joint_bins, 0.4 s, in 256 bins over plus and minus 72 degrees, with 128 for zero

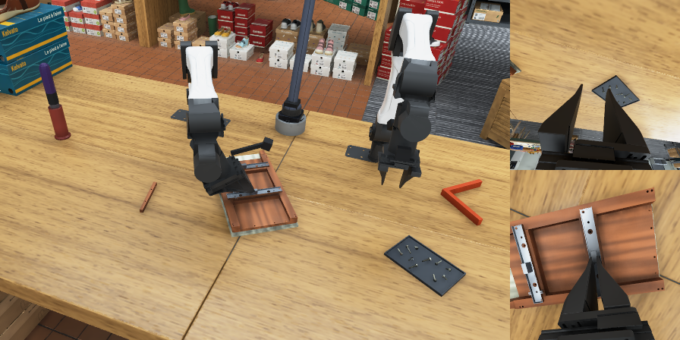R joints 28 49 58 75 66 83, 411 11 51, -23 34 -91, 83 56 0, 6. L joints -8 -1 105 62 90 -3, 340 339 118, 24 3 -97, -8 100 1, 38. Camera 1211 289 725, -77 -26 -59, -34 94 3

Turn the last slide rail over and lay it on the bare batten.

128 128 131 126 127 128 0 128 128 128 128 128 128 130
